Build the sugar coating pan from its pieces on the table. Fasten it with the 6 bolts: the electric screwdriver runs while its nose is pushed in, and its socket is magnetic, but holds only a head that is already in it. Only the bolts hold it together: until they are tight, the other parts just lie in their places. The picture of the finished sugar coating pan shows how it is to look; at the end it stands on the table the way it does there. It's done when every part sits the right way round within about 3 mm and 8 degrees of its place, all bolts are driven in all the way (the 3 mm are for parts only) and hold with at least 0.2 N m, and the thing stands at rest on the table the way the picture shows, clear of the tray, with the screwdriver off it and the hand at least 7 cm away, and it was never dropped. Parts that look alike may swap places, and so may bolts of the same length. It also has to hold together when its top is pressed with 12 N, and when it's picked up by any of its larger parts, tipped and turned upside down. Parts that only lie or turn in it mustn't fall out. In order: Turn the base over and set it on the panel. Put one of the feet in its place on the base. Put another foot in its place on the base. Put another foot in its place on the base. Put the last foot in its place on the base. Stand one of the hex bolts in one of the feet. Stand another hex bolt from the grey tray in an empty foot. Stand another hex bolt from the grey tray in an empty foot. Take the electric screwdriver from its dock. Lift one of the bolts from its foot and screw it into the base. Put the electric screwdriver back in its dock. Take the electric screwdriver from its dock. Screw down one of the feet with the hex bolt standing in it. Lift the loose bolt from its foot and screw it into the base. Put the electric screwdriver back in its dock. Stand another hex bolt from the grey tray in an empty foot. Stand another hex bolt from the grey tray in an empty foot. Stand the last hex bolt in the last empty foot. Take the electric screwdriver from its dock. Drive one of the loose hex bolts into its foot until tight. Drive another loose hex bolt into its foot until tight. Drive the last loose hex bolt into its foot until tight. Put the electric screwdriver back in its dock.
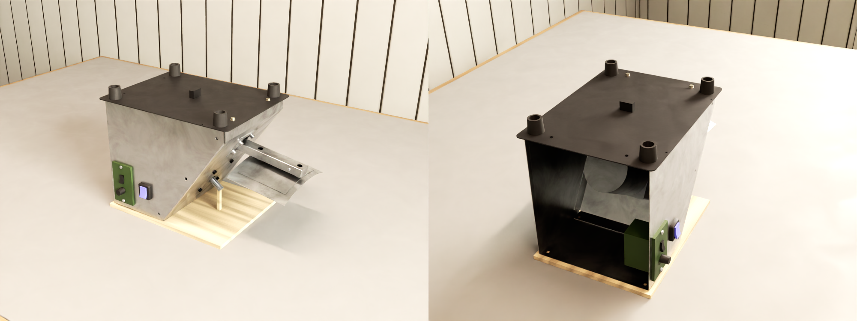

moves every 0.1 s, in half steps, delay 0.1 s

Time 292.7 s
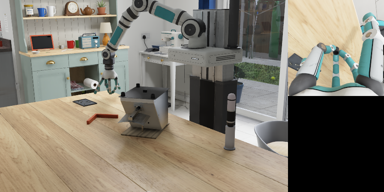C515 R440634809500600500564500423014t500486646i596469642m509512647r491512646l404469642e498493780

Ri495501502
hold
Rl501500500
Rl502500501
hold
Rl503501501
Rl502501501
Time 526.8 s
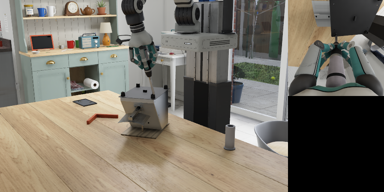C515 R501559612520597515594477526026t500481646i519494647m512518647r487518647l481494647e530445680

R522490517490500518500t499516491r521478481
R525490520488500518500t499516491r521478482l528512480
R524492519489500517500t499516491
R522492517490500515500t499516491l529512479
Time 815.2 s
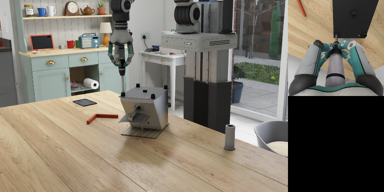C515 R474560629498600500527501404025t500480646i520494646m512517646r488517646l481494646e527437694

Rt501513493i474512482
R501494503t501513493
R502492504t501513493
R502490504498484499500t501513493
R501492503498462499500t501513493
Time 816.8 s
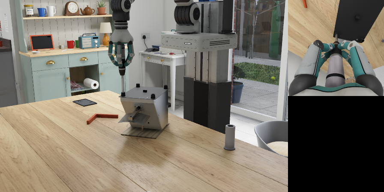C515 R474560629498600499547500412025t500480646i520494646m512517646r488517646l481494646e527437695

Rt501513493m482474478
Rt501513493
Rt501513493i474512482
Rt501513493
Rt501513493
R501498503t501513493
Rt501513493
Rt501513493i475512482
Rt501513493
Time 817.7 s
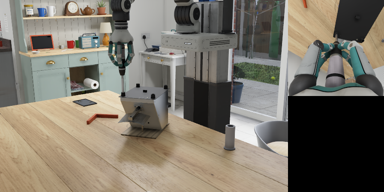C515 R474560629498600499547500412025t500480646i520494646m512517646r488517646l481494646e527437695

Rt501513493
Rt501513493i474512482
Rt501513493
R502498504500500500500t501513493m483473478
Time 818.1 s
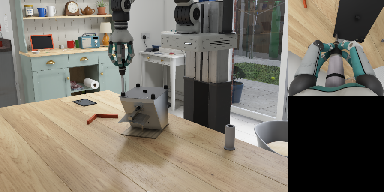C515 R474560629498600499547500412025t500480646i520494646m512517646r488517646l481494646e527437695

Rt501513493
Rt501513493
Rt501513493i475512482
Rt501513493
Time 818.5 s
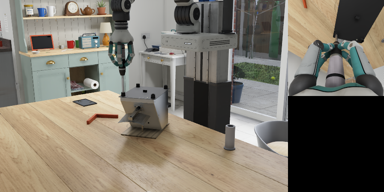C515 R474560629498600499547500412025t500480646i520494646m512517646r488517646l481494646e527437695

Rt501513493
Rt501513493
R499494504t501513493
R499490504500494500500t501513493
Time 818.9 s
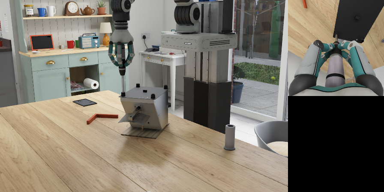C515 R474560629498600499547500412025t500480646i520494646m512517646r488517646l481494646e527437695

R501490503500474500500t501513493i474512482
R501494503500460500500t501513493
R501498503498472499500t501513493
Rt501513493
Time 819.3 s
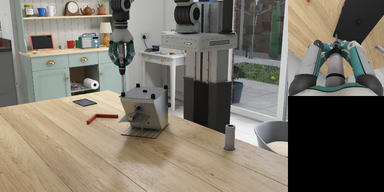C515 R474559629498600499563500422025t500480646i520494646m512517646r488517646l481495646e527437695

R501500503t501513493
Rt501513493
Rt501513493
Rt501513493i475512482
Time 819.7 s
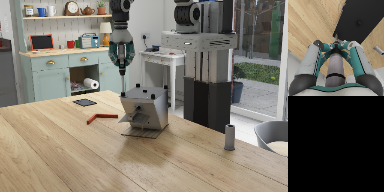C515 R474560629499600499564500423025t500480646i520494646m512517646r488517646l481495646e527437695

Rt501513493
Rt501513493i474512482
Rt501513493
Rt501513493
Rt501513493
R501498503t501513493
Rt501513493
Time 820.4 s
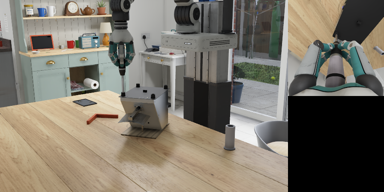C515 R474560629499600499564500423025t500480646i520494646m512517646r488517646l481495646e527437695

Rt501513493i475512483
R501500503t501513493
Rt501513493
Rt501513493
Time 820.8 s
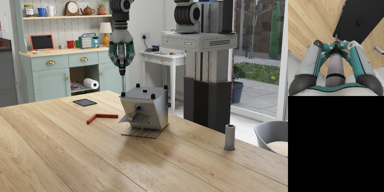C515 R474560629499600499564500423025t500480646i520494646m512517646r488517646l481495646e527437695

Rt501513493
R501498503t501513493m482474478
Rt501513493
R501498503499498502500t501513493
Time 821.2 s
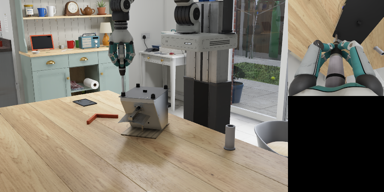C515 R474560629499600499564500423025t500480646i520494646m512517646r488517646l481495646e527437695

Rt501513493r512483489
Rt501513493
Rt501513493
Rt501513493
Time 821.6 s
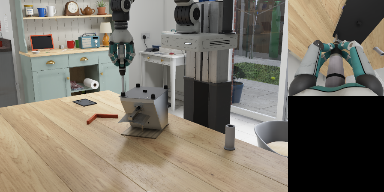C515 R474560629499600499565500424025t500480646i520494646m512517646r488517646l481494646e527437695

Rt501513493
Rt501513493i475512482
Rt501513493r512484489
Rt501513493
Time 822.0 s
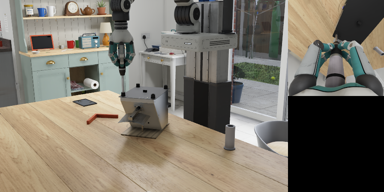C515 R474560629499600499565500424025t500480646i520494646m512517646r488517646l481494646e527437695

R501494503t501513493
R501492503500492500500t501513493
R501492503500470500500t501513493i474512482
R501494503499462502500t501513493
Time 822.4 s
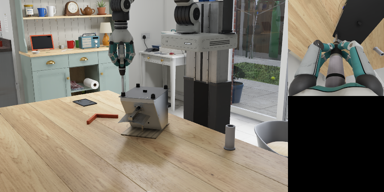C515 R474559629499600499566500425025t500480646i520494646m512517646r488517646l481494646e527437695

R501496503499476502500t501513493m483473478
R501498503t501513493
R501500503t501513493
Rt501513493
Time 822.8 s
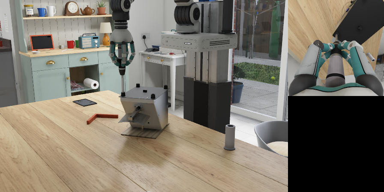C515 R474559629499600499579500438025t500480646i520494646m512517646r488517646l481494646e527437695

Rt501513493i475512483
Rt501513493i474512482
Rt501513493
Rt501513493
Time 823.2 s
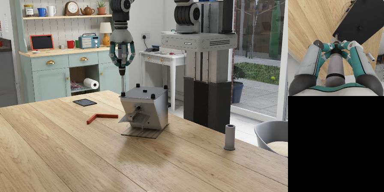C515 R474560629499600499579500438025t500480646i520494646m512517646r488517646l481494646e527437695

Rt501513493
Rt501513493
Rt501513493
Rt501513493
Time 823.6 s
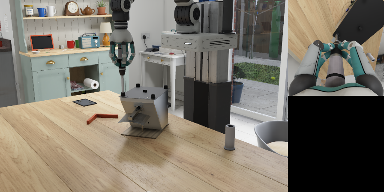C515 R474560629499600499579500438025t500480646i520494646m512517646r488517646l481494646e527437695

Rt501513493
R501500503t501513493
Rt501513493
Rt501513493i475512483
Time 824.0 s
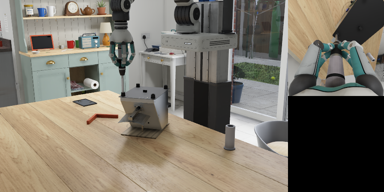C515 R474560629499600499579500438025t500480646i520494646m512517646r488517646l481494646e527437695

Rt501513493
Rt501513493
Rt501513493
Rt501513493
Rt501513493
Rt501513493
Rt501513493
Rt501513493
Rt501513493
Rt501513493
Rt501513493
Rt501513493i474512482
Rt501513493
Rt501513493
Rt501513493i475511483
Rt501513493
Rt501513493
Rt501513493i474512482
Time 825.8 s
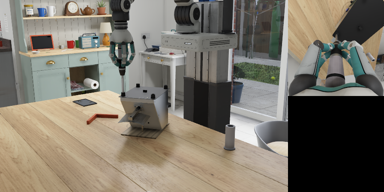C515 R474560629499600499579500438025t500480646i520494646m512517646r488517646l481494646e527437695

Rt501513493l530510476
Rt501513493
Rt501513493i475511483
Rt501513493
Rt501513493
Rt501513493i474512482
Rt501513493
Rt501513493
Rt501513493i475511483
Rt501513493
Rt501513493
Rt501513493i474512482
Rt501513493
Rt501513493
Rt501513493i475511483
Rt501513493
Rt501513493
Rt501513493i474511482l530511477
Rt501513493
Rt501513493
Rt501513493
Rt501513493
Rt501513493
Rt501513493
Rt501513493
Rt501513493
Rt501513493
Rt501513493
Rt501513493
Rt501513493
Rt501513493
Rt501513493
Rt501513493
Rt501513493
Rt501513493
Rt501513493
Rt501513493
Rt501513493
Rt501513493
Rt501513493
Rt501513493
Rt501513493
Rt501513493
Rt501513493
Rt501513493
Rt501513493
Rt501513493
Rt501513493l530510477
Rt501513493
Rt501513493
Rt501513493
Rt501513493
Rt501513493
Rt501513493
Rt501513493
Rt501513493
Rt501513493
Rt501513493
Rt501513493
Rt501513493
Rt501513493
Rt501513493
Rt501513493
Rt501513493
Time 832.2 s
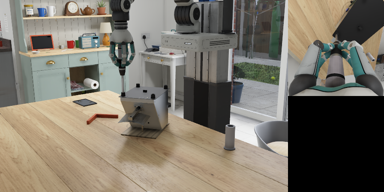C515 R474560629499600499579500438025t500480646i520494646m512517646r488517646l481494646e527437695

Rt501513493
Rt501513493
R501498503t501513493
R501494503t501513493
R501492503500502500500t501513493
R501490503500516500500t501513493i474512482
R502492504499530502500t501513493
